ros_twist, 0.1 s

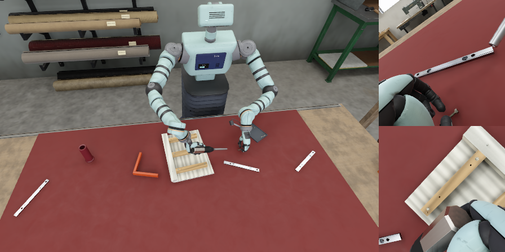R 662 -138 117, 0 92 -40, 9 -40 -91, 24, tips 11 19 104, 18 58 105, 3 54 105. L 614 105 8, 6 -20 -98, -99 -16 -2, 2, tips 15 -29 90, 15 -50 92, 5 -36 62. Base. Camera 1255 -294 981, -66 10 -75, 13 99 1

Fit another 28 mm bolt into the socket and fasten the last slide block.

right_twist: {linear: {x: 0.000, y: 0.000, z: 0.000}, angular: {x: 0.00, y: 0.00, z: 0.00}}
right_gripper: {position: 0.009}
right_thumb: {thumb_x: 0.000, thumb_y: 0.000, thumb_z: 0.000}
right_index: {index_x: 0.000, index_y: 0.000, index_z: 0.000}
right_middle: {middle_x: 0.000, middle_y: 0.000, middle_z: 0.000}
left_twist: {linear: {x: -0.003, y: -0.007, z: -0.035}, angular: {x: 0.00, y: 0.00, z: 0.00}}
left_gripper: {position: 0.002}
left_thumb: {thumb_x: 0.000, thumb_y: 0.000, thumb_z: 0.000}
left_index: {index_x: 0.000, index_y: 0.000, index_z: 0.000}
left_middle: {middle_x: 0.000, middle_y: 0.000, middle_z: 0.000}
cmd_vel: {linear: {x: 0.000, y: 0.000}, angular: {z: 0.00}}
